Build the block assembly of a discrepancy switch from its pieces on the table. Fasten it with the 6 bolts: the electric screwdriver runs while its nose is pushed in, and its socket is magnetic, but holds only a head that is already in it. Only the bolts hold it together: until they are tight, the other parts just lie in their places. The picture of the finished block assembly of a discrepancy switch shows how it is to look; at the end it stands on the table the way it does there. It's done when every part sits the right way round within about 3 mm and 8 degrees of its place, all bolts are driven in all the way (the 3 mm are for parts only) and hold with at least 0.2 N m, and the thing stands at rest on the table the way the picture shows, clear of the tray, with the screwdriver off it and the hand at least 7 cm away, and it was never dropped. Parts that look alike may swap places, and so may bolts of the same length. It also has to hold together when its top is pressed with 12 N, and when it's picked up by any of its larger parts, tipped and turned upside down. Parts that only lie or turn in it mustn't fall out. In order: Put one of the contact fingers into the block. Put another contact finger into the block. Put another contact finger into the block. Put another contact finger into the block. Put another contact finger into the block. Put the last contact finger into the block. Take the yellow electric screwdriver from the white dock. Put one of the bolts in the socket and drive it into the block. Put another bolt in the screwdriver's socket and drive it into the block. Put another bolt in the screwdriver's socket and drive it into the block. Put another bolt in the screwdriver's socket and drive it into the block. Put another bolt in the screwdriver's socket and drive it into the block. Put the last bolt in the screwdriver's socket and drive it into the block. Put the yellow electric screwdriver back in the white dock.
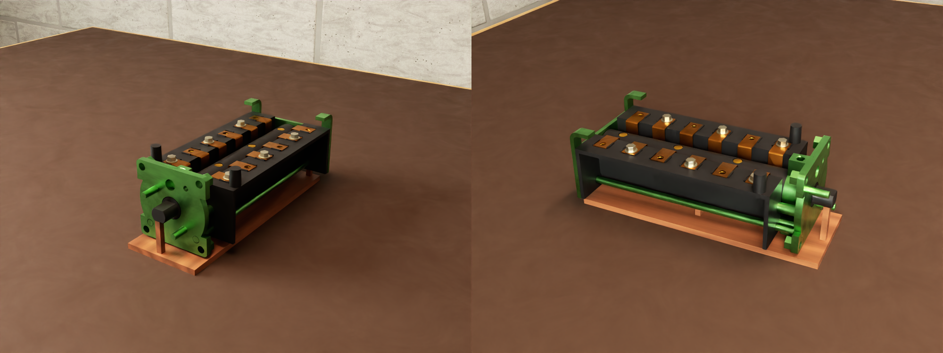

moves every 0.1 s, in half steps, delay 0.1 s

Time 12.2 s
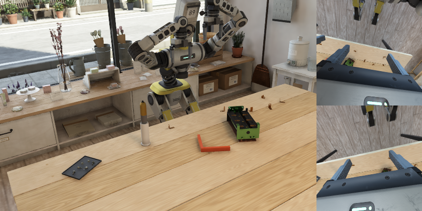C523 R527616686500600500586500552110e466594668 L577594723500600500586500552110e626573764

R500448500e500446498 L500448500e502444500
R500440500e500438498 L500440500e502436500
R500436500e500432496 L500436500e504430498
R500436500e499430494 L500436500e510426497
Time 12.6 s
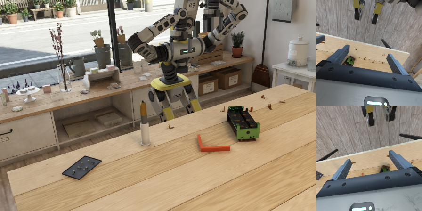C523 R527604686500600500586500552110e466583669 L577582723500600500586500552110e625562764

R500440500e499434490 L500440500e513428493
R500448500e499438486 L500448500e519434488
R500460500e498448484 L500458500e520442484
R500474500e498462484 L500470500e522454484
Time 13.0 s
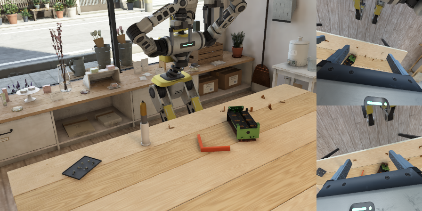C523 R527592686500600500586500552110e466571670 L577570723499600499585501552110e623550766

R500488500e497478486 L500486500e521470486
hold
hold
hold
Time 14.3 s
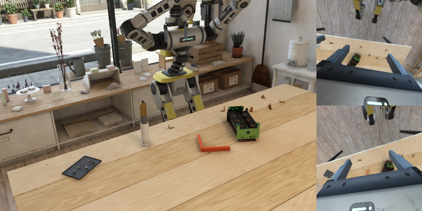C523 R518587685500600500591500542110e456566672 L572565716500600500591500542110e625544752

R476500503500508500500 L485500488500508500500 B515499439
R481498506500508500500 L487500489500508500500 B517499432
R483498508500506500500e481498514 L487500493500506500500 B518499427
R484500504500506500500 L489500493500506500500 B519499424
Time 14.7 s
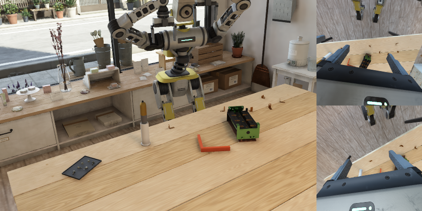C523 R501587684500600500598500518110e437566684 L560565700500600500598500519110e619544726

R488500505 L490500497 B520499422
R492500505500502500500 L492500499500502500500 B520498420
R494500503500502500500 L496500498500502500500 B520498420
B519499422
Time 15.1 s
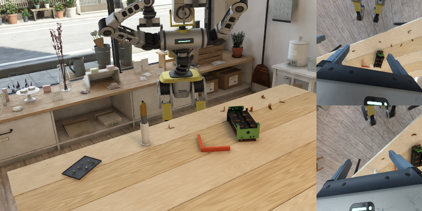C523 R484587685500600500600500495110e420566702 L546565688500600500600500495110e607543697

R502498500 B518499425
R508498497500498500500 L506500501500498500500 B517499430
R507500493500496500500 L508500501500496500500 B516499436
R507500489502496500500 L510500499500496500500 B515499442
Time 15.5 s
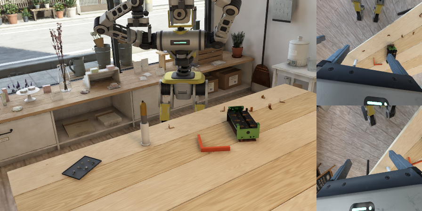C523 R467587691500600500595500469110e411566721 L528565677500600500595500469110e591543673

R509500487500494500500 L514500499500494500500 B513499450
R510500485500494500500 L516500498500494500500 B511500459
R514500484500494500500 L518500498500494500500 B508500468
R516500482500492500500e507502471 L520498498500492500500 B505500478
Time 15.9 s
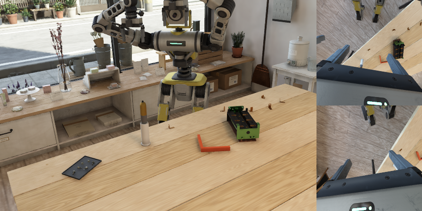C523 R460587693500600500591500459110e408566731 L518565673500600500591500459110e580544659

R514500480500490500500 L520498498500490500500 B502500489
R514500478500490500500 L522500498500490500500 B501500499
R518498476500492500500 L524500497500490500500 B503500510
R518500476500492500500 L524500497500492500500 B506500521
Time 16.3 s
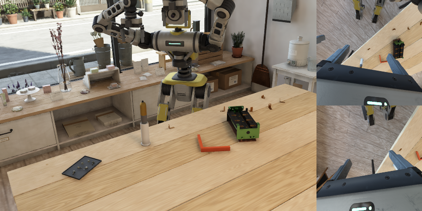C523 R460587690500600500592500461110e409565729 L519565671500600500592500461110e581544655

R518500476500490500500 L524500495500492500500e527498505 B508500531
R520500478500490500500 L522500498500490500500 B511500541
R520500482498490500500 L522500502500490500500 B513501550
R518500482500492500500 L522502500500492500500 B516501558
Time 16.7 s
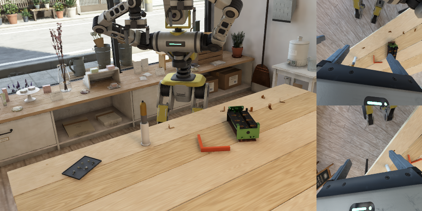C523 R468587677500600500597500476110e412564710 L529565667500600500597500476110e592544658

R518500484500492500500 L520500500500492500500e521500510 B517501565
R517500486500492500500 L516498502500492500500 B519501571
R513500491500494500500 L513498505500494500500 B519501575
R511500493500496500500 L510500503500496500500 B520501577
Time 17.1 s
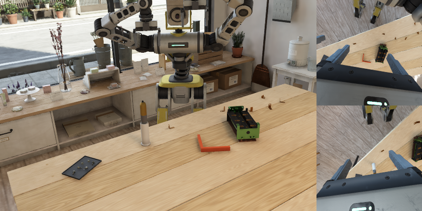C523 R481587659500600500600500498110e422563677 L543565663500600500600500498110e608544667

R510500495 L508500503500496500500 B521502579
R508500497498498500500 L506500503 B521502579
B520502578
R498500502 L498500500 B519501574
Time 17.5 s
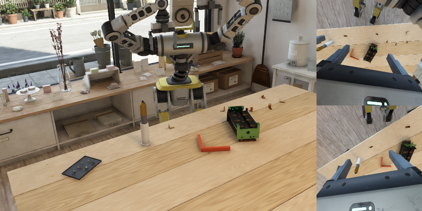C523 R502587640500600500597500524110e439563643 L560565661500600500597500525110e623545680

R492500503500502500500 L496500498500502500500 B518501569
R488500501 L493500495500504500500 B517501564
R488500501500504500500 L491500493500504500500 B515501557
R484500502500506500500 L491500491500506500500 B512500548
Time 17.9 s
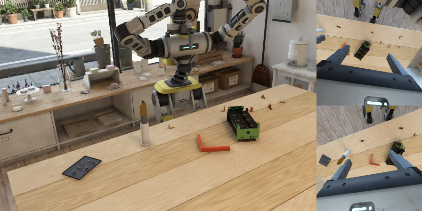C523 R521587628500600500590500545110e459563619 L574565661500600500589500545110e631545693

R478500502500508500500 L487500489500508500500 B510500539
R476498503500508500500 L485500488500508500500 B508500529
R476498501500508500500 L486500485500508500500 B505500518
R474500501500508500500 L486500485500508500500 B502500508
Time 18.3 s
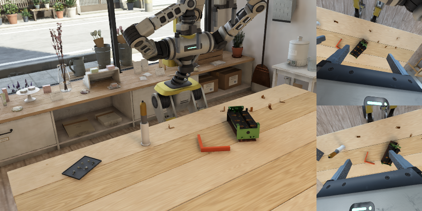C523 R532587623500600500585500553110e469564607 L581565660500600500585500553110e632544699

R472500501500510500500 L485498488500508500500
R478500500500508500500 L487498489500508500500
R488500501500504500500 L493500491
R494500501 L498500496500502500500
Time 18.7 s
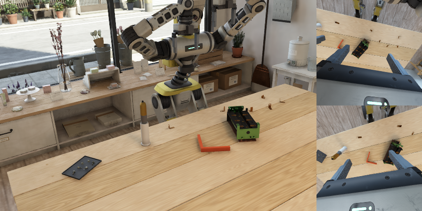C523 R528587623500600500587500549110e466565607 L580565658500600500587500549110e630544696

L498500498
hold
hold
R500500500
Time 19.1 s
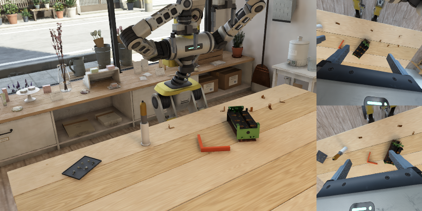C523 R527587623500600500588500548110e465565607 L579565657500600500588500548110e630544695

hold
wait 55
R494508499500506500486
R483528496500518500500e467506510
R471550491500534500468e444506522
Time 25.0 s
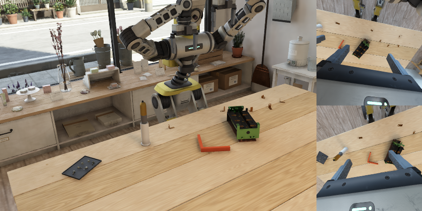C523 R526588623500600500589500545096e464566607 L579565657500600500588500548110e630544695

R463566490500550500500e434514525
R461578488500560500485
R460584486500566500500
R462588484500568500485
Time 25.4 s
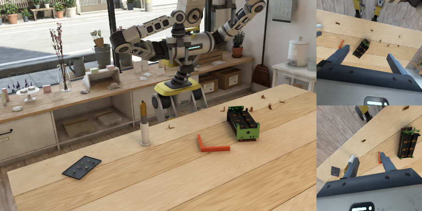C523 R519601621500600500599500514062e452570612 L579565657500600500588500548110e630544695

R466590486500568500500e450546519
R468592485500566500485
R470590487500566500500
R473592489500564500495
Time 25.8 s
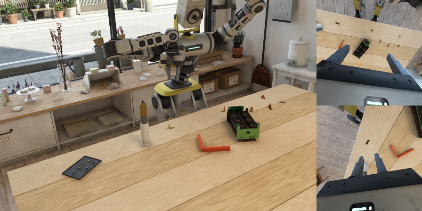C523 R511624617500600500591500458032e441580615 L579565657500600500588500548110e630544695

R477594490498562500500
R481596494498558500500
R483598496500554500500
R486598498500548498500e487524511
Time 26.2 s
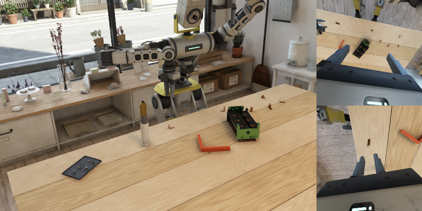C523 R506645615500600500562500422027e435590619 L579565657500600500588500548110e630544695

R490598497500540498500
R494592499500530500500
R496580500498518500500
R498560502498508500500
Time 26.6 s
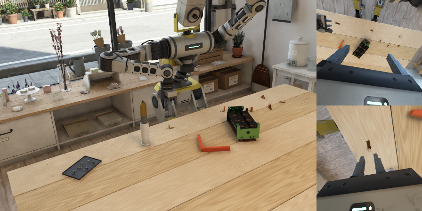C523 R504663615500600501540501408027e433595620 L579565657500600500588500548110e630543695

R498544502
R500528500
R500512500
hold
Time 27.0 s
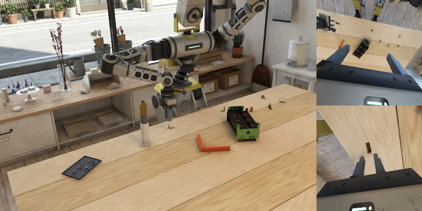C523 R504674615500600500537500407027e435597618 L579565657500600500588500548110e630543695

hold
hold
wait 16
R504512502
R508526503
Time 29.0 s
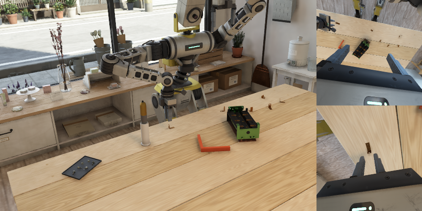C523 R504674615500600500537500407027e435598618 L579565657500600500588500548110e630543695

R508536503500498500500e518502482
R504538504 Le496504500
R502532502e511506491
R500522500 Le498504498
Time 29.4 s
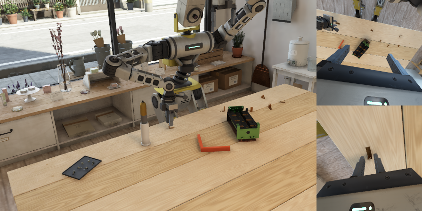C523 R505682616500600500538500407027e438599615 L579565657500600500588500548110e630543695

R500512500e506496495
Le496508500
Re502492498
R500500502500500500473 Le496506500
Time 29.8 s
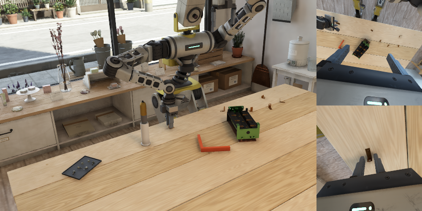C523 R505685616500600500538500407027e439600614 L579565657500600500588500548110e630543695

Re502494498
Le498504500
Re502496498
R498502500
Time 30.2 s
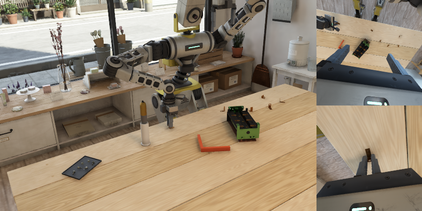C523 R505684616500600500538500407013e439600614 L579565657500600500588500548110e630543695

hold
hold
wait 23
R500492500
R500472500
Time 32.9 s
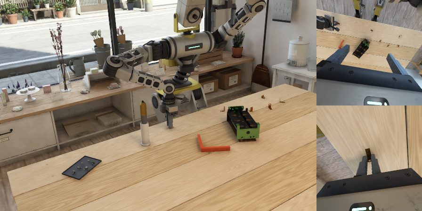C523 R505684616500600500538500407013e439599614 L579565657500600500588500548110e630543695

R504448500502490498500 L500508496500498502492
R512430503501470494500 L499526490502496504500e505506506
R523422504501452490500 L502550478505492510487e511512505
R537424504503440488500 L505568469507486513500
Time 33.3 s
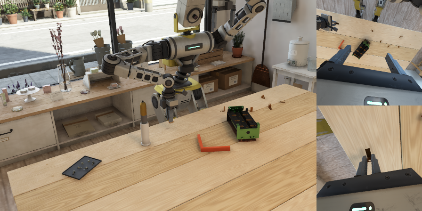C523 R506674616502600500547499412013e436597617 L579567656498600501587501549102e631544696

R547430507500432486500e511474491 L508580463512482519488
R553434510498428482500 L508584461514478521500e534546480
R558438514496428482500 L508582463516476522488
R560442514494430483500 L508580463518476522500
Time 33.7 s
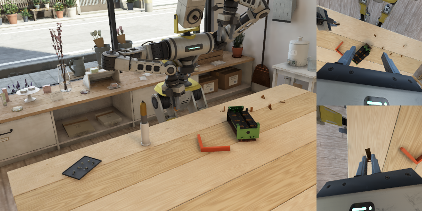C523 R516658618512599504583492444013e437592616 L580584648485599508579507560077e636552693

R564448513494430481500 L510582459521474524488
R566450511492432479500 L510580459523474524500e522554480
R564452513488432479500 L508580461525474526487
R564456513486432479500 L505580457527472525500
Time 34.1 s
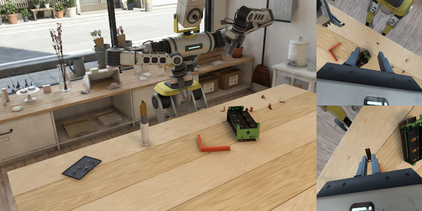C523 R529646620523597508597477494013e445587611 L582602640466592519565509576053e642564687

R564462513486432479500 L505580455531472525486
R564464513484432478500 L504582459533474525500
R564466511481434476500 L502582462537474524496e494566464
R562472512479436474500 L500580464541474524500
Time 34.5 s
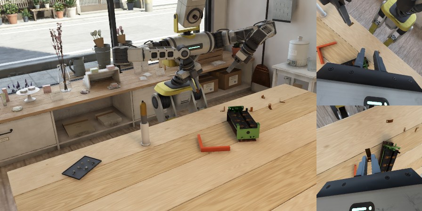C523 R541638623532594511586466539013e454584606 L583617632447580528549502587026e644579680

R560484512477436476500e537496484 L491578471543476524500
R560498514475440476500 L480576482543478522500
R558514514480450478500 L471564495538482518500
R546532513486468485500 L461548508523488512500
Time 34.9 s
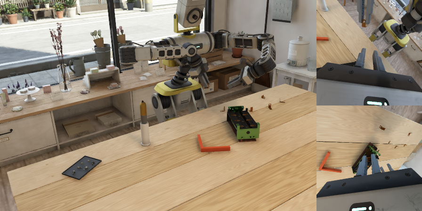C523 R555633626542589514550464579013e462583602 L582634625428558539534480592022e640595672

R533540511493484493500 L457532515511494507500
R523536510 L463520516504498502500
R515526506 L477512511
L490506505
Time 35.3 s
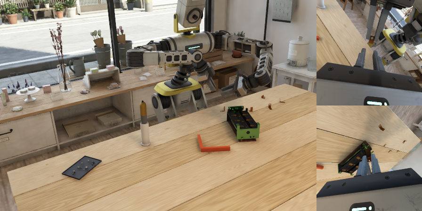C523 R565641629547587516528468590013e470587599 L573644627421545541529468590022e638602671

R500502500
hold
R500500500
hold
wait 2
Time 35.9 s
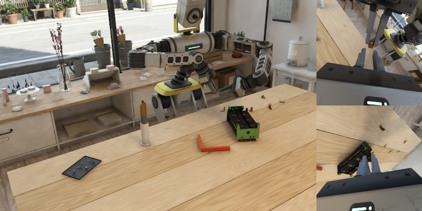C523 R566642629547587516529468590013e471588599 L571645628421545541529468590022e638603671

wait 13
L496502502
L489506507502502500500e498498498
Re500494500 L485510510504502502500
L487506507
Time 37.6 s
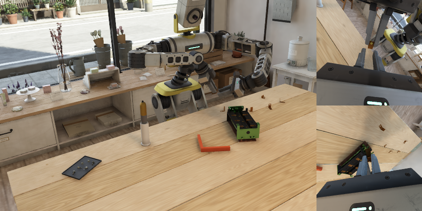C523 R566643629547587516529468590013e471588599 L570646629421545542529467590022e638602671

L490504505
L492504503
L494502503
hold
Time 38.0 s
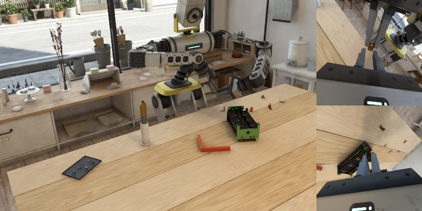C523 R566643629547587516529468590013e471587599 L568647630421544543530467589022e638603670

L500500500
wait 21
L502500502
hold
L500500500
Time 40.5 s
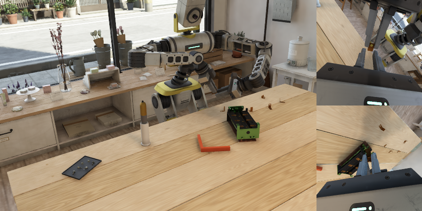C523 R566642629547587516529468590013e471587599 L568647630421544543530467589022e638603671

hold
hold
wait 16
L500500500500500500478
hold
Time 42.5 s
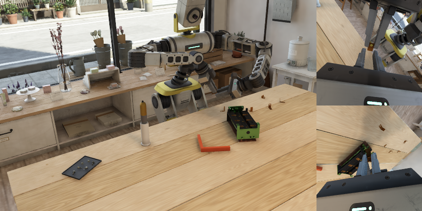C523 R566642629547587516529468590013e471587599 L568647630421544543530467589022e638603670

hold
hold
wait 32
R500500500498500500515
R500500500498500500511
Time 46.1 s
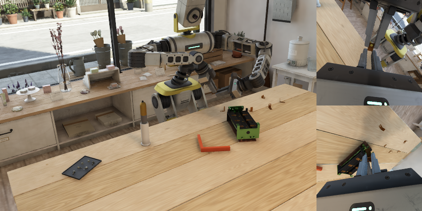C523 R566642629547587516529468590013e471587599 L568647630421544543530467589013e638603671

hold
hold
hold
R494488499
R483472494
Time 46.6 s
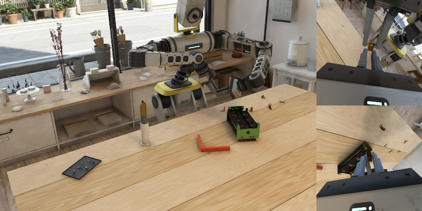C523 R566642629547587515529468590024e471587599 L568647630421544543530467589013e638603671

R471460489498500504500 L510496495
R458452486497498510503 L525488487500500498500
R437470475492498523500 L536488480494500485500
R411498459488500537496 L540496478490500465500
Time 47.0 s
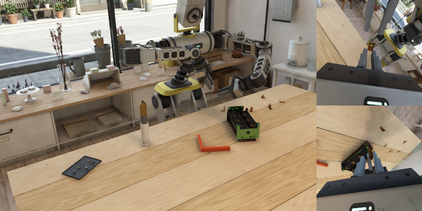C523 R559634627544589514530470591027e465584601 L570646629421544543529466589013e638602670

R397524455487500544500e469486515 L542510477486500447500
R395538457487500544500 L542520477483500439500
R405542460488500537500 L542524477481498438500
R419540460489500529500 L540526478479496438500e477430494
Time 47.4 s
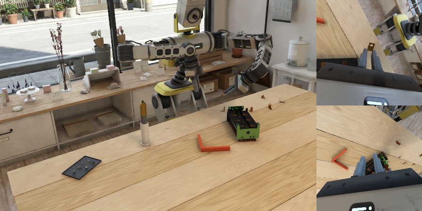C523 R539638618517598506535488593023e458582604 L579647624442572537518467593013e636591669

R438532468492500521500 L540528480477496438500
R457518476495500513500 L538532482477496440500
R476508486 L533534486478496446500
R491504495498500504500 L525534489481498454500
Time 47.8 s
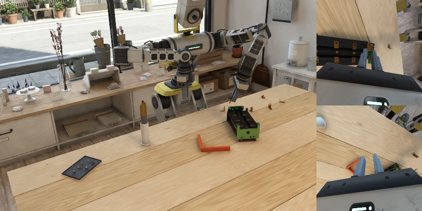C523 R525644611501600500536499593023e452585606 L588654619480596522502478598013e631577667

L515530492487498469500
L508528497
L502520502
hold
